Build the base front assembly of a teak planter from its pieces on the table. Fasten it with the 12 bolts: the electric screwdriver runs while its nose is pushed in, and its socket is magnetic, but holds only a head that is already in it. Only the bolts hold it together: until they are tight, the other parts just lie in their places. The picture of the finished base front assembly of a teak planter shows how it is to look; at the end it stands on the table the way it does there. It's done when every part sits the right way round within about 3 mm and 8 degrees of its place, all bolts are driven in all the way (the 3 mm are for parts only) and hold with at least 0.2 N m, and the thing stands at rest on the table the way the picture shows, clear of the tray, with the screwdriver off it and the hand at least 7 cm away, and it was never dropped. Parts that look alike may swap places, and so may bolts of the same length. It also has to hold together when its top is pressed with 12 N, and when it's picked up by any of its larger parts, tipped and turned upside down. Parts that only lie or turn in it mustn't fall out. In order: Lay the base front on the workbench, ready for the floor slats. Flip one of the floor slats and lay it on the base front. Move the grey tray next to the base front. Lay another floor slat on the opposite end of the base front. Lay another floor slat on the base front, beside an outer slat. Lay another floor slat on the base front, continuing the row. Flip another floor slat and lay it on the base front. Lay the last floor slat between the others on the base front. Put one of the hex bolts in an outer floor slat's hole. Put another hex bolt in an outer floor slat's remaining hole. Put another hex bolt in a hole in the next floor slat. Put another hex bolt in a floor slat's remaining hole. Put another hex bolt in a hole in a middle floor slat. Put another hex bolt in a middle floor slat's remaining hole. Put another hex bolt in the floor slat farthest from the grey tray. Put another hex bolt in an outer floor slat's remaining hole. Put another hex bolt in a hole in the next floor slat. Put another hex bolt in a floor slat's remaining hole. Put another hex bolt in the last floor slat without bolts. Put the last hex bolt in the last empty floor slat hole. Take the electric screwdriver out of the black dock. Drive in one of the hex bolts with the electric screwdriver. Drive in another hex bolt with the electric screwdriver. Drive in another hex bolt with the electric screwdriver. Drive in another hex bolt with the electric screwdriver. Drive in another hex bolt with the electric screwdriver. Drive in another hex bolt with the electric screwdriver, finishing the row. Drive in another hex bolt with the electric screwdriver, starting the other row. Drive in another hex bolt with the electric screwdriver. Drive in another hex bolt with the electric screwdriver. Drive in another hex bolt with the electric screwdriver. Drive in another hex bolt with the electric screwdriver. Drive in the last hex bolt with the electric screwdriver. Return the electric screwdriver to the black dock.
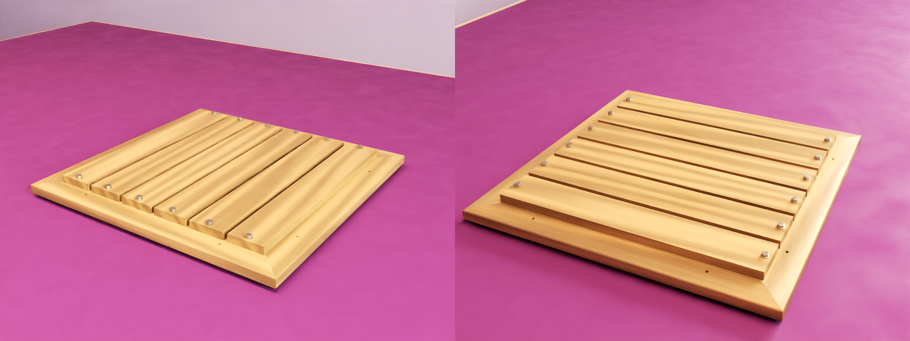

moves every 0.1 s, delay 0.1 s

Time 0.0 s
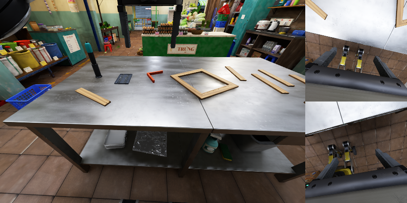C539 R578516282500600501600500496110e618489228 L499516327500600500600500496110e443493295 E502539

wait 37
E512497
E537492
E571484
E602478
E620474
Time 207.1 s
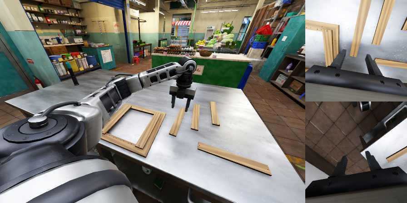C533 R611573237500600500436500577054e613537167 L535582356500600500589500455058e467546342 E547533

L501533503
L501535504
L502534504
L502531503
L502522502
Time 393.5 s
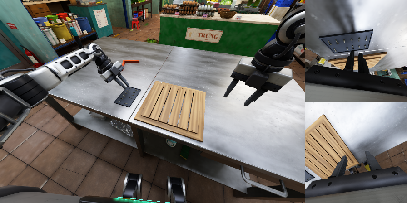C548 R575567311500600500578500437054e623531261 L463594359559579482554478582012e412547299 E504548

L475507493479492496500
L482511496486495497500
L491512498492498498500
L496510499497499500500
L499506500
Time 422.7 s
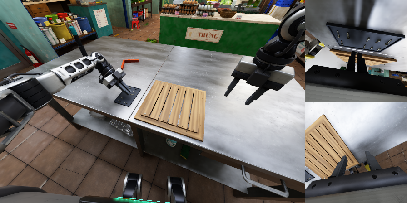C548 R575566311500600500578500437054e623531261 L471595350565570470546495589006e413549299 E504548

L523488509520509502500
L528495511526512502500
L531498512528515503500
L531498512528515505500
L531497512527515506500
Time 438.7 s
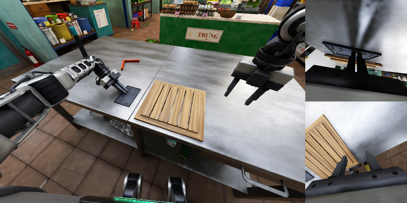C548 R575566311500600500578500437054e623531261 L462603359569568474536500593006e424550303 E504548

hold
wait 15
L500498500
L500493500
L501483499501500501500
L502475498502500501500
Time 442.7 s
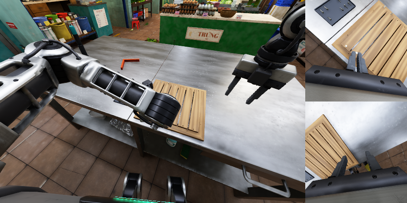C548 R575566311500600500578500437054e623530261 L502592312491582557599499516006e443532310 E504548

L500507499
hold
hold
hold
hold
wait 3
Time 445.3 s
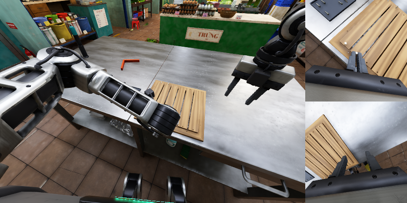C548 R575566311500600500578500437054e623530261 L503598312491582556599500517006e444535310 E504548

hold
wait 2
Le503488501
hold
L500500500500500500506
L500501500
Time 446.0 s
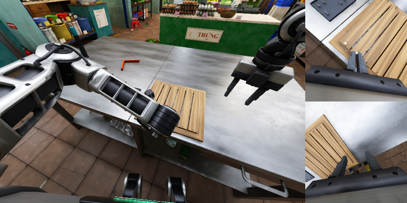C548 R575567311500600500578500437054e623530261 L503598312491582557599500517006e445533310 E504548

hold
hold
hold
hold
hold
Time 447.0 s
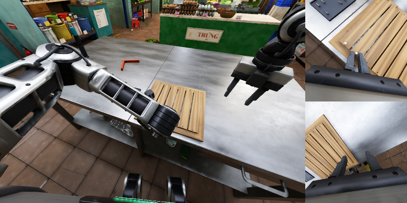C548 R575567311500600500578500437054e623530261 L503599312491582556599500517012e445533310 E504548

hold
hold
hold
hold
hold
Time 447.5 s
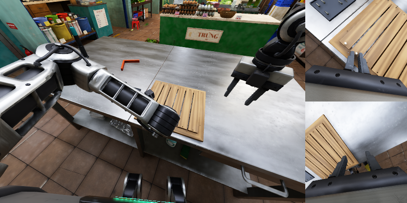C548 R575567311500600500578500437054e623530261 L503599312491582556599500517012e445533310 E504548

hold
hold
hold
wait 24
L500499500
L500496499
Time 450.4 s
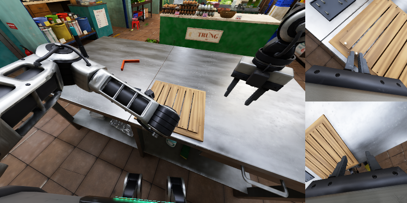C548 R575567311500600500578500437054e623530261 L503599312491582556599500517012e445533310 E504548

L500491499
L500484498500500499500
L497482501498498496500
L492486508494495491500
L487492517491492485500
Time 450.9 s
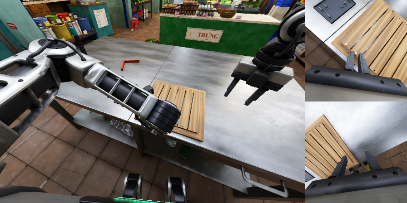C548 R575567311500600500578500437054e623530261 L502592312493584554598496518012e438530310 E504548

L482499525488490480500
L480504530486488478500
L479505532484487478500
L479504531483487479500
L478503531482487480500
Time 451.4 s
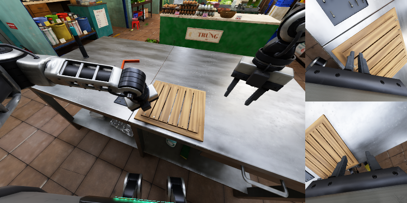C548 R575567311500600500578500437054e623530261 L492592327517593533585469543012e409534300 E504548

L478503531481486481500
L479503531480486482500
L479503530479487483500
L479502530478487483500
L479502530477487484500
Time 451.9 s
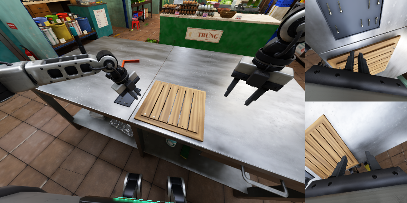C548 R575567311500600500578500437054e623530261 L480594343543590506559466574012e401540294 E504548

L479502531477488486500
L480502530478489488500
L483502526480491490500
L485503522482492491500
L488507517486494493500
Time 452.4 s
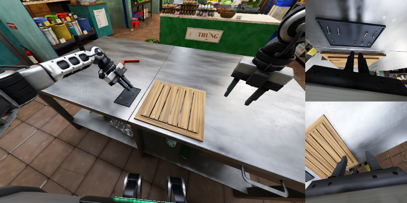C548 R575567311500600500578500437054e623530261 L470594358564575483537489592012e414545300 E504548

L490512513490496496500
L494512508494497498500
L498509504
L499506501
L499502500500500501500
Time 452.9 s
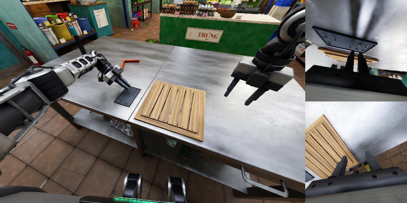C548 R575567311500600500578500437054e623530261 L467599363570568477531500595012e425547304 E504548

hold
L500500501
hold
hold
hold
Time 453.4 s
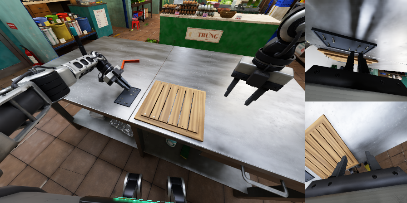C548 R575567311500600500578500437054e623530261 L467599363570568477531500595012e426547305 E504548

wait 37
L501500500
L503501499
L507502498
L511504497500499500500
L513505496
L512506496500499500500
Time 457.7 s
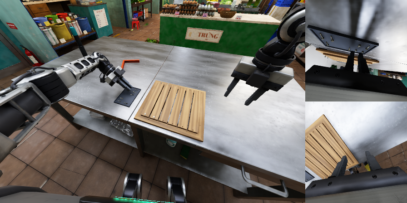C548 R575567311500600500578500437054e623530261 L471601362570568478530500595012e424549304 E504548

L509507497
L505507498
L502506499
hold
L500501500
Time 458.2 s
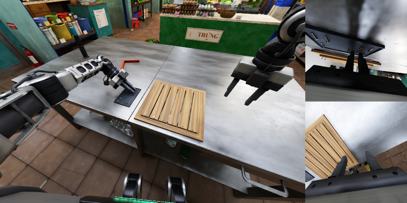C548 R575567311500600500578500437054e623530261 L474604361570568478530500595012e424550303 E504548

L500501500
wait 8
L500501500500499500495
hold
L500501500500500500497
hold
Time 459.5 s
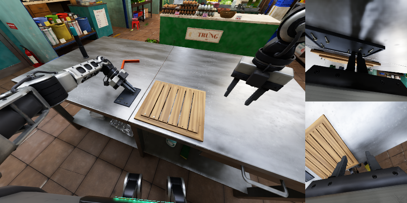C548 R575567311500600500578500437054e623530261 L474604361570568479529500596006e423550303 E504548

hold
L500501500500500500497
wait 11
L500498500
L500494500
L501484501501500500500
L502476501502501500500e490494498
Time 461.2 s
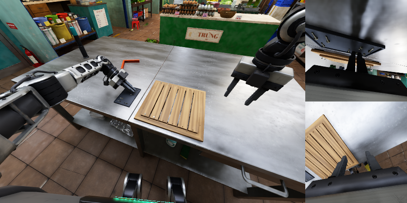C548 R575567311500600500578500437054e623530261 L474602361570568478529500596006e422549303 E504548

L507475500507504500500
L515480501513508500500
L522487502520511501500
L527493503524514502500
L529497503526517503500
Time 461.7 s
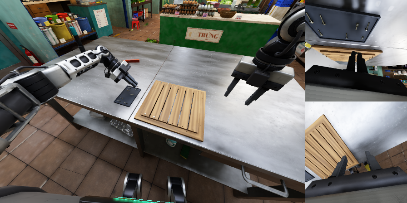C548 R575566311500600500578500437054e623530261 L480592361568572484539483590006e418547302 E504548

L530498503527518503500
L530498503527518504500
L530497503527518505500
L531497503526519506500
L530498504525519507500
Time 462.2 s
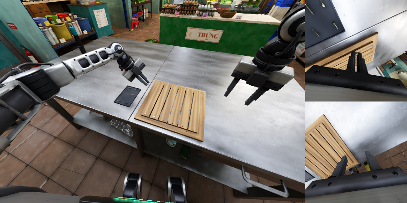C548 R575566311500600500578500437054e623530261 L495591363560580501566450555006e420545303 E504548

L530498504525519508500
L529498504525519509500
L529497504524519510500
L530497504523519511500
L530497503523519512500
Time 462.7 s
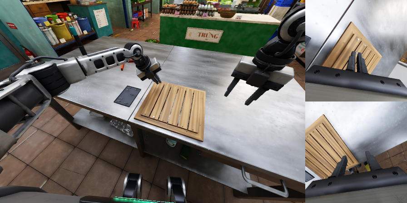C548 R575566311500600500578500437054e623530261 L511589365550584520585448503006e429542307 E504548

L530497503522519513500
L530497503522519514500
L529497503521519515500
L525500503518517514500
L521505503514513511500
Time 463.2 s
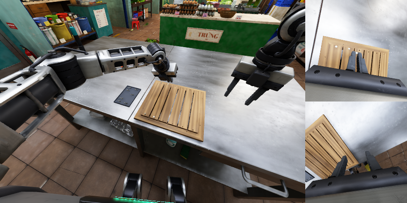C548 R575566311500600500578500437054e623530261 L529588367539583540586483452006e446536309 E504548

L513511502509508507500
L506515501505504504500
L501513500
L500508500
hold
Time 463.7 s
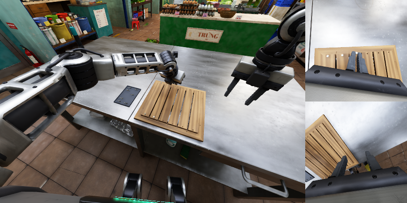C548 R575566311500600500578500437054e623530261 L534593368535582546581498441006e451538309 E504548

hold
L500500499
hold
hold
hold
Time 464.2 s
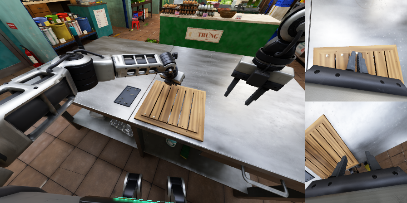C548 R575567311500600500578500437054e623530261 L534594367535582545581497442006e451538309 E504548

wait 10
L500501500
L500502500
L501505500
L501506500
L501506500
L500505500
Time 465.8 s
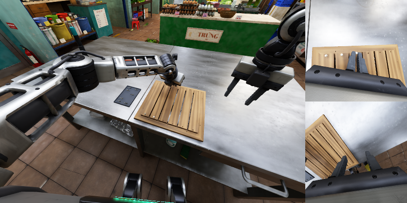C548 R575567311500600500578500437054e623530261 L534596367535582545581497442006e452539309 E504548

L500505499
L500504500
L500503500
hold
hold
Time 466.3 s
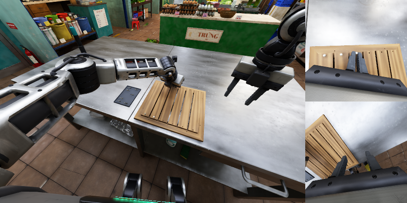C548 R575567311500600500578500437054e623530261 L534598367535582545581497442006e452540309 E504548

L500500500
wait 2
Le501495501
hold
L500500500500500500506
hold
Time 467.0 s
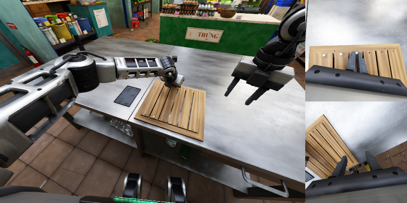C548 R575566311500600500578500437054e623530261 L534598367535582545581497442012e452539309 E504548

hold
hold
hold
hold
hold
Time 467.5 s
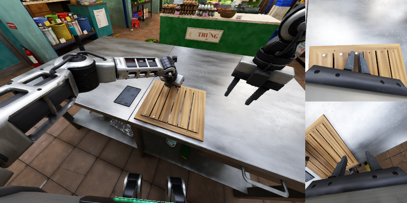C548 R575566311500600500578500437054e623530261 L534598367535582545581497442012e452539309 E504548

hold
hold
hold
hold
hold
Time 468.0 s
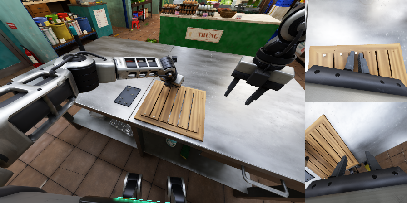C548 R575566311500600500578500437054e623530261 L534598367535582545581497442012e452539309 E504548

hold
hold
hold
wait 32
L500498500
L499495499
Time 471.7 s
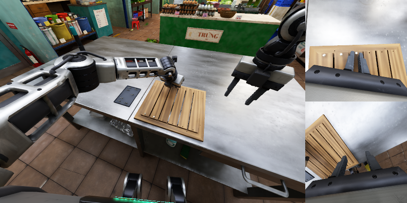C548 R575566311500600500578500437054e623530261 L534598367535582545581497442012e452539309 E504548

L497489498499499499500
L495482497
L490481497495496496500
L482486498491491492500
L475494499486486488500
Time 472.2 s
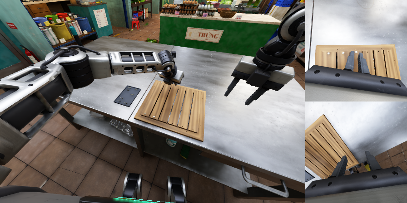C548 R575566311500600500578500437054e623530261 L530591366537582543584491446012e445535310 E504548

L470500500482483485500
L468503501479481484500
L467503501478481485500
L467502501478481486500
L468502501478480487500
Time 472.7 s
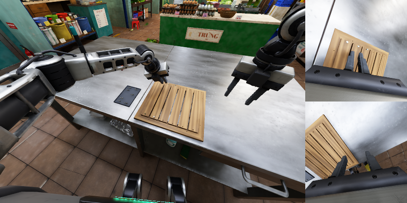C548 R575566311500600500578500437054e623530261 L516590366546584529588458480012e432539308 E504548

L468503501477480488500
L468503501476481489500
L467502501476481490500
L467502501476481490500
L466502501475482491500
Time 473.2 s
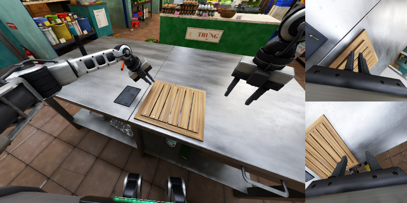C548 R575566311500600500578500437054e623530261 L498592367557581513575442533012e421544304 E504548

L467503500474482492500
L468502501474482493500
L467502501473483494500
L468502501473484495500
L470503501474485496500
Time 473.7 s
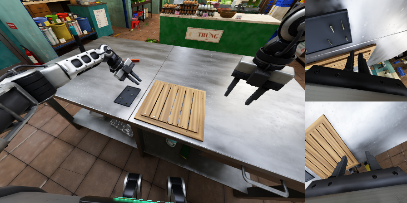C548 R575566311500600500578500437054e623530261 L479593367568573494545464582012e419546302 E504548

L475507501479488498500
L482512501486492499500
L490513500492495499500
L496511500
L500506500
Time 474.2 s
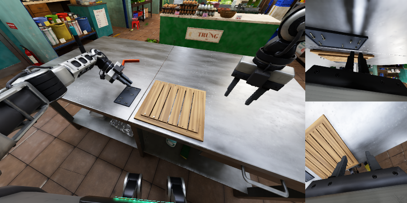C548 R575566311500600500578500437054e623530261 L469597367573567486529488595012e425548304 E504548

hold
hold
hold
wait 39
L502501500
L506502499
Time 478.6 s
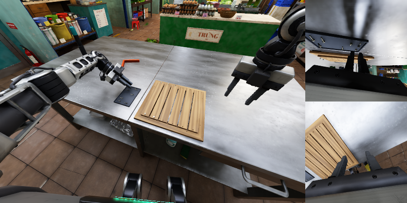C548 R575566311500600500578500437054e623530261 L469598368573567486529488595012e425548304 E504548

L511504497
L514505496
L513507496
L510507498
L506507499
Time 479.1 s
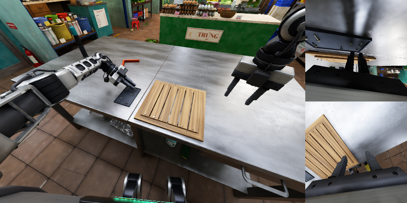C548 R575566311500600500578500437054e623530261 L475601366573567486529488595012e425550304 E504548

L503506500
L501504500
hold
hold
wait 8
L500501500500500500495
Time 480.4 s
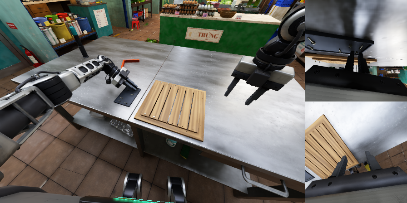C548 R575566311500600500578500437054e623530261 L476603366573567486529488595012e426551304 E504548

hold
L500501500499500501497
hold
hold
hold
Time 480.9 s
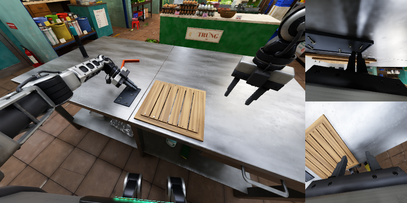C548 R575566311500600500578500437054e623530261 L476603366572568486529489595006e427551304 E504548

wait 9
L500500500
L500497500
L500492500
L501481500501500500500
L502475497503501501500
L506477490508503503500
L511484483512505506500
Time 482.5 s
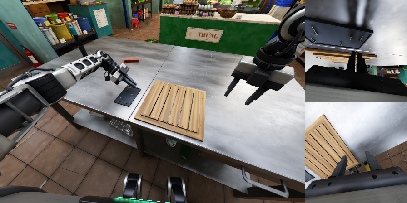C548 R575566311500600500578500437054e623530261 L477595365571569487530486594006e418547302 E504548

L515491476516506509500
L519496471519508511500e473495486
L522498467521510513500
L524498465523511514500
L524498463523512516500
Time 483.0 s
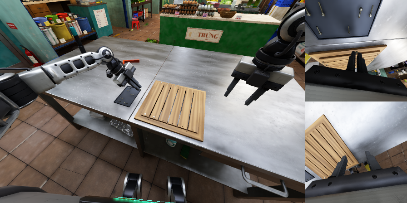C548 R575567311500600500578500437054e623530261 L486592351555583504547465581006e405544296 E504548

L524498462522513518500
L524498462521513519500
L524498462521513520500
L524497462520513521500
L524496462519513522500
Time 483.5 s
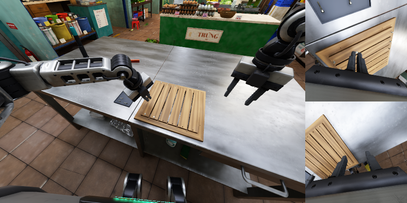C548 R575567311500600500578500437054e623530261 L497591333531591528574458553006e410538300 E504548

L524496463518513523500
L523496463517513523500
L521499466514511522500
L518502472511508519500
L512508482507505513500
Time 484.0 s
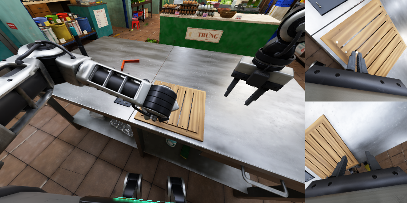C548 R575567311500600500578500437054e623530261 L510590313504585552596482522006e441532310 E504548

L506514490503503506500
L501514497
L500510499500501501500
L500505500
hold
